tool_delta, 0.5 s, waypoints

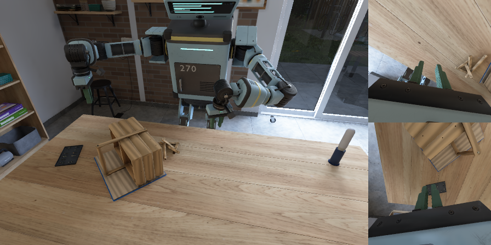R -434 406 823, 0 100 0, 16 0 -99, 10. L 154 543 817, -4 98 20, -97 1 -24, 30. Base. Camera 1468, 0 54 84, 100 0 0

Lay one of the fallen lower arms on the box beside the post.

R500500500500500500500 L437671564482483437500
